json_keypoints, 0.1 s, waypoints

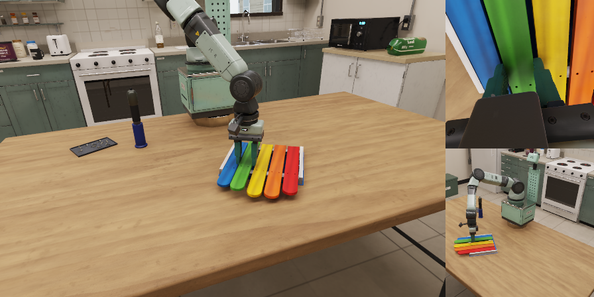R 499 -48 43, 0 0 -100, 56 83 0, 37. Camera 1168 -337 431, -86 28 -43, 32 95 -4
{"arm": {"points": [498.9, -48.1, 163.0, 483.1, -71.8, 43.0, 515.3, -24.6, 43.0]}}

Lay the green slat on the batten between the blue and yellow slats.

{"arm": {"points": [498.7, -48.0, 161.0, 493.6, -56.5, 41.0, 504.8, -39.9, 41.0]}}
